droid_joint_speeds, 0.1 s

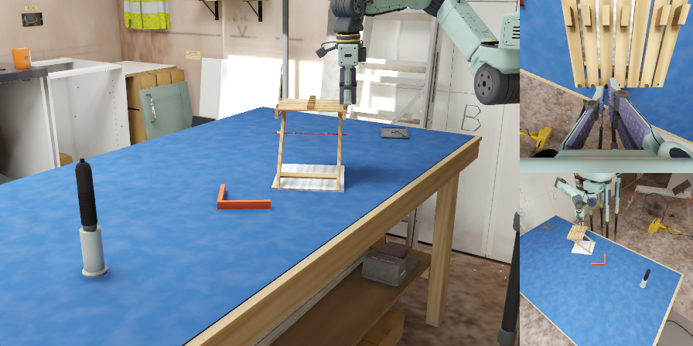R joints 42 124 -79 115 -53 86 48, 582 167 227, -3 -1 -100, 45 -89 0, 5. Torso joints 619. Base. Camera -122 1554 529, 56 -77 -32, -81 -58 -1

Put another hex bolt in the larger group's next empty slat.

[-0.02, -0.03, 0.02, 0.00, -0.01, 0.02, 0.80, 1.00, 0.000, 0.000, 0.000, 0.00]
